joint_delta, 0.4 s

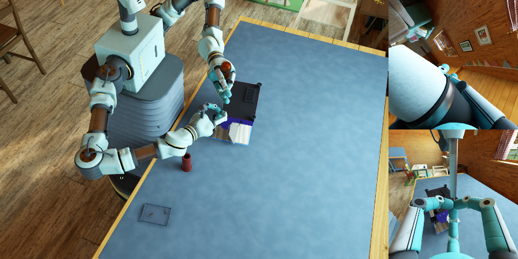R joints 82 71 -81 115 -30 32 -139, 495 -164 1108, 35 93 -12, 79 -36 -50, 0, tips 0 -8 132, 7 4 132, -6 4 132. L joints 140 0 -124 103 4 -39 71, 534 -229 1277, 60 -80 -3, 80 60 1, 21, tips 0 -20 140, 12 -12 155, -16 -8 156. Torso joints 316. Base. Camera 718 -947 2034, -24 57 -79, 92 40 1

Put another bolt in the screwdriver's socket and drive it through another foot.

R492499502498501500493501t500503498i497497497m504498497 L469526527490425550492506t507485488i501508500m501509498 B500500500
